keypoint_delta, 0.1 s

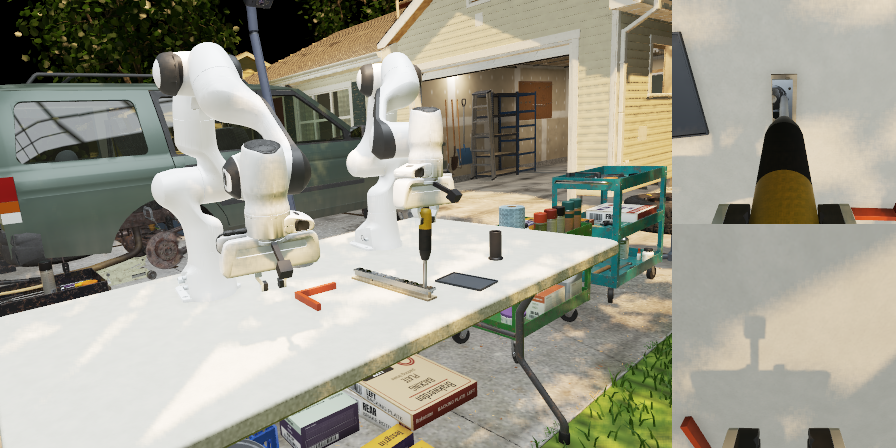R -151 287 922, -5 99 12, -92 0 -39, 24. L 216 234 1212, -5 100 -4, -79 -6 -61, 33. Camera 447, -1 19 98, 100 8 0

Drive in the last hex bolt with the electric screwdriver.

R500500500 L501506501525502520473498479
